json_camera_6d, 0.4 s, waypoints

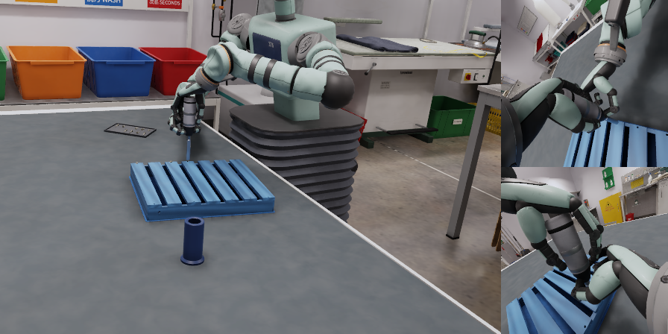R -163 -88 1489, 52 67 -53, -79 15 -59, 11, tips 15 24 90, 16 56 92, 6 38 52. L -165 -129 1481, -9 94 34, 92 21 -33, 37, tips 13 -14 105, 20 -64 105, 5 -64 106. Base. Camera 567, 9 -93 -35
{"right": {"position": [-0.163, -0.088, 1.489], "rotation": [0.323, -0.724, -0.609, -0.791, 0.146, -0.594], "gripper": 0.011, "thumb": [0.015, 0.024, 0.090], "index": [0.016, 0.056, 0.092], "middle": [0.006, 0.038, 0.052]}, "left": {"position": [-0.165, -0.129, 1.481], "rotation": [0.380, -0.285, 0.880, 0.921, 0.208, -0.331], "gripper": 0.037, "thumb": [0.013, -0.014, 0.105], "index": [0.020, -0.064, 0.105], "middle": [0.005, -0.064, 0.106]}, "base": [0.000, 0.000, 0.000]}

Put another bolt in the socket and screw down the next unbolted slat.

{"right": {"position": [-0.163, -0.083, 1.490], "rotation": [0.327, -0.724, -0.608, -0.789, 0.145, -0.597], "gripper": 0.000, "thumb": [0.017, 0.037, 0.085], "index": [0.017, 0.042, 0.085], "middle": [0.006, 0.038, 0.053]}, "left": {"position": [-0.165, -0.121, 1.484], "rotation": [0.381, -0.286, 0.879, 0.921, 0.203, -0.333], "gripper": 0.036, "thumb": [0.013, -0.015, 0.105], "index": [0.020, -0.064, 0.105], "middle": [0.006, -0.064, 0.106]}, "base": [0.000, -0.001, 0.000]}
